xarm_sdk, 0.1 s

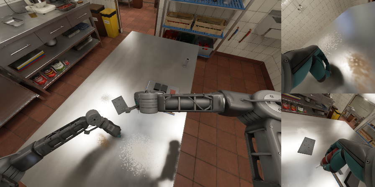R 464 18 958, -9 4 -99, 97 22 -8, 27, tips 14 26 124, 23 67 125, 5 68 126, -11 43 56. L 329 172 774, 1 -3 -100, 43 90 -2, 0, tips 18 -39 106, 19 -52 108, 7 -44 66, -10 -42 59. Base. Head 1 58. Camera 228 1 1478, 52 1 -85, 1 -100 0
right.set_servo_cartesian([464.4, 18.3, 958.0, -175.5, -3.6, 102.4])
right.set_gripper_position(237)
right.move_thumb(14.3, 26.1, 124.3)
right.move_index(23.3, 67.4, 125.2)
right.move_middle(5.5, 68.3, 125.6)
right.move_ring(-10.6, 42.9, 55.7)
left.set_servo_cartesian([328.7, 171.5, 774.3, -178.9, 1.3, 154.7])
left.set_gripper_position(0)
left.move_thumb(18.1, -39.4, 106.4)
left.move_index(19.0, -52.0, 107.9)
left.move_middle(6.6, -44.4, 66.1)
left.move_ring(-10.1, -42.2, 58.6)
base.move(0.0, 0.0, 0.0)
head.move(0.7, 58.4)

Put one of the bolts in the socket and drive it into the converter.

right.set_servo_cartesian([467.3, 17.7, 940.7, -171.5, -10.7, 103.4])
right.set_gripper_position(108)
right.move_thumb(17.4, 56.9, 112.4)
right.move_index(21.5, 51.2, 120.1)
right.move_middle(5.8, 53.4, 120.3)
left.set_servo_cartesian([332.4, 167.8, 774.7, -178.4, 4.7, 147.6])
left.move_thumb(18.1, -41.5, 105.4)
left.move_index(20.0, -48.1, 105.8)
left.move_middle(6.5, -44.5, 65.6)
head.move(0.8, 58.5)
